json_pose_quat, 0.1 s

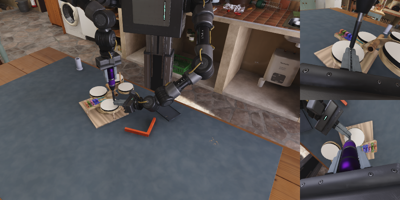R 495 -110 256, 0 0 -100, 77 -64 0, 35. L 497 -96 102, -8 -97 -23, -100 8 0, 1. Camera 1305 314 823, -76 -20 -62, -26 96 0
{"right": {"position": [0.495, -0.110, 0.256], "rotation": [0.001, -0.905, -0.426, 0.001], "gripper": 0.035}, "left": {"position": [0.497, -0.096, 0.102], "rotation": [0.457, 0.531, -0.576, 0.421], "gripper": 0.001}}

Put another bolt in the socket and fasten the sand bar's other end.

{"right": {"position": [0.495, -0.110, 0.258], "rotation": [0.001, -0.904, -0.426, 0.002], "gripper": 0.025}, "left": {"gripper": 0.016}}
